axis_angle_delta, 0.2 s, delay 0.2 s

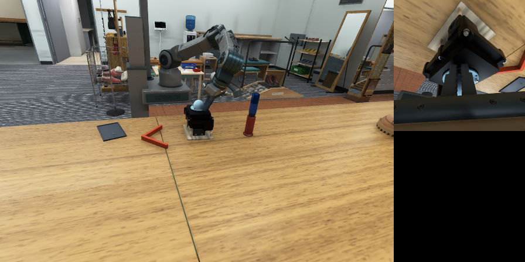R 114 -558 134, -26 33 -91, -78 -62 0, 6. Base. Camera -184 -1333 458, 28 84 -47, 95 -29 6

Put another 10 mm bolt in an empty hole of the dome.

position: 0.0 0.0 0.0; gripper: 0.4
base: 0.0 0.0 0.0
